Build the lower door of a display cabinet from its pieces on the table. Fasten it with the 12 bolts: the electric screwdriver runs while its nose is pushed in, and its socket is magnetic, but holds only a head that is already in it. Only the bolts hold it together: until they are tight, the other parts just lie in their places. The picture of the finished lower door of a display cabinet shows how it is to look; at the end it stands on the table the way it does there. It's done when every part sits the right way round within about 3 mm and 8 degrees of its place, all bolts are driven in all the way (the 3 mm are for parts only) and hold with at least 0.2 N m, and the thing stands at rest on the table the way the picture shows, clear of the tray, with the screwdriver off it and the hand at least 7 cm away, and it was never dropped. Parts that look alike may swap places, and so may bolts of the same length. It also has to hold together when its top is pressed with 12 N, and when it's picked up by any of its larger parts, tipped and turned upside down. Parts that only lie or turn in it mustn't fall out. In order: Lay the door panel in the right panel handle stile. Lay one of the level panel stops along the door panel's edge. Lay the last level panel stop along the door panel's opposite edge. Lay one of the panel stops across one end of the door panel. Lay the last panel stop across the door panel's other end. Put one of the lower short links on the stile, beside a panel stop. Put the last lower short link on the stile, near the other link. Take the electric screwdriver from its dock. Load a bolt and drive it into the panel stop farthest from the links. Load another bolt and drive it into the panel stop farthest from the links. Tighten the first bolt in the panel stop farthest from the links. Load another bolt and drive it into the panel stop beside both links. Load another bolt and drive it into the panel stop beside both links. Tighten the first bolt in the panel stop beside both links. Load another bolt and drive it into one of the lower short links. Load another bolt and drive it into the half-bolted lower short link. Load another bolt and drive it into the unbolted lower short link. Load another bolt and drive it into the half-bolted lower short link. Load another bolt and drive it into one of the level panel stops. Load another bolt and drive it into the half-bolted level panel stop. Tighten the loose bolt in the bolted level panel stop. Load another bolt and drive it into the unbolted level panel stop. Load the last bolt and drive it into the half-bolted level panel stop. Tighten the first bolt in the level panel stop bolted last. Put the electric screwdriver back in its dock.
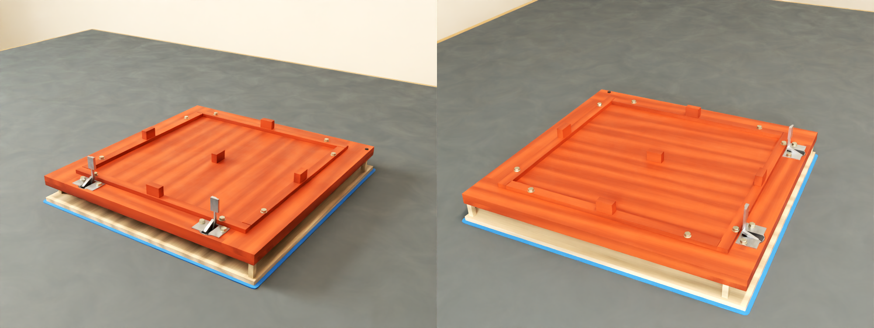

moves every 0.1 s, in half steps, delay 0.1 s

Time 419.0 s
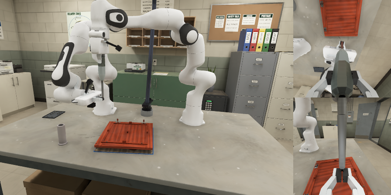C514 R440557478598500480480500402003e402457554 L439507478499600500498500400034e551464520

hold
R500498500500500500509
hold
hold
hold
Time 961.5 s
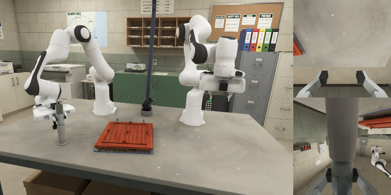C514 R389579457574517435566500575034e379467545 L589546453500600500598500480056e575453565

hold
hold
hold
hold
R496500504
R493500509
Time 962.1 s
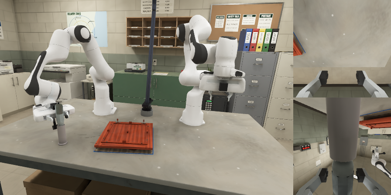C514 R389579456574517435566500575056e379467545 L589546453500600500598500480056e575453565

R481496516
R472494525
R461488532
R454484539
R450478543
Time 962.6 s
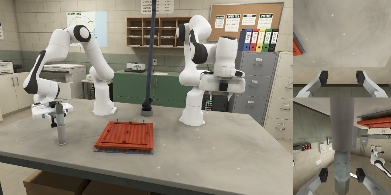C514 R383578462574517435566500575056e378466548 L589546453500600500598500480056e575453565

R454478543
R463476532
R474480523
R483486514
hold
